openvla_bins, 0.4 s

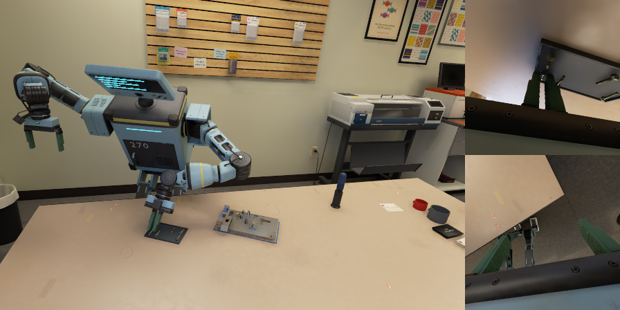R -753 -33 1094, -8 92 38, -99 -10 3, 110. L -325 294 1094, -29 94 -20, 95 26 -14, 10. Base. Camera 731, 7 -92 -38

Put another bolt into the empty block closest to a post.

128 128 128 128 128 128 255 129 125 127 128 128 128 15 128 128 128
